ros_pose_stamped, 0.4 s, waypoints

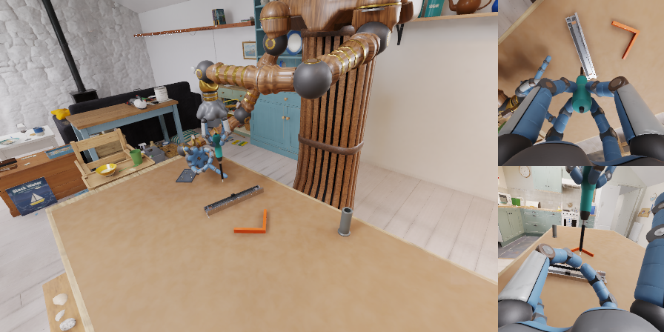R 588 -264 166, 9 100 3, 78 -5 -63, 4, tips 0 -11 163, 146 0 158, 0 12 163, -146 0 158. L 600 -150 328, 0 -1 -100, -20 98 -1, 29, tips 0 25 178, 23 0 178, -1 -24 178, -26 1 178. Base. Camera 1161 658 737, -59 -65 -49, -71 70 -7
right_pose: {position: {x: 0.5879, y: -0.2640, z: 0.1656}, orientation: {x: -0.641, y: -0.271, z: -0.341, w: 0.632}}
right_gripper: {position: 0.0037}
right_thumb: {thumb_x: 0.0000, thumb_y: -0.0114, thumb_z: 0.1630}
right_index: {index_x: 0.1459, index_y: -0.0001, index_z: 0.1575}
right_middle: {middle_x: -0.0001, middle_y: 0.0119, middle_z: 0.1630}
right_ring: {ring_x: -0.1460, ring_y: 0.0000, ring_z: 0.1576}
left_pose: {position: {x: 0.5997, y: -0.1496, z: 0.3281}, orientation: {x: 0.102, y: -0.995, z: 0.003, w: 0.002}}
left_gripper: {position: 0.0293}
left_thumb: {thumb_x: 0.0000, thumb_y: 0.0252, thumb_z: 0.1780}
left_index: {index_x: 0.0233, index_y: 0.0003, index_z: 0.1783}
left_middle: {middle_x: -0.0009, middle_y: -0.0237, middle_z: 0.1780}
left_ring: {ring_x: -0.0258, ring_y: 0.0009, ring_z: 0.1781}
base: {forward: 0.0000, left: 0.0000, turn_left: 0.000}

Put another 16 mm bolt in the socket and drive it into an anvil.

right_pose: {position: {x: 0.5848, y: -0.2625, z: 0.1600}, orientation: {x: -0.664, y: -0.240, z: -0.300, w: 0.641}}
right_gripper: {position: 0.0039}
right_thumb: {thumb_x: 0.0000, thumb_y: -0.0112, thumb_z: 0.1630}
right_index: {index_x: 0.1462, index_y: -0.0001, index_z: 0.1580}
right_middle: {middle_x: -0.0001, middle_y: 0.0120, middle_z: 0.1630}
right_ring: {ring_x: -0.1461, ring_y: 0.0000, ring_z: 0.1579}
left_pose: {position: {x: 0.5970, y: -0.1220, z: 0.2768}, orientation: {x: 0.094, y: -0.996, z: 0.002, w: 0.004}}
left_gripper: {position: 0.0141}
left_thumb: {thumb_x: -0.0050, thumb_y: -0.0068, thumb_z: 0.1570}
left_index: {index_x: -0.0136, index_y: 0.0033, index_z: 0.1524}
left_middle: {middle_x: 0.0013, middle_y: 0.0183, middle_z: 0.1469}
left_ring: {ring_x: 0.0162, ring_y: 0.0019, ring_z: 0.1491}
